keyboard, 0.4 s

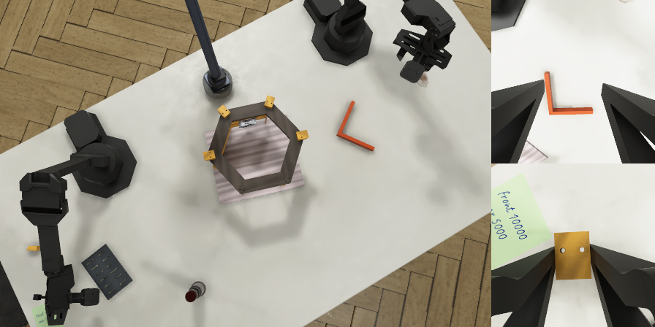R -576 1369 -152, -42 91 0, 0 0 100, 23. L 471 1146 508, -1 100 0, 86 1 -50, 44. Camera 1414, 0 98 19, 100 0 0

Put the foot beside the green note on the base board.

R> d17 r28 s2 k2 e5 l1 x4 L> x1
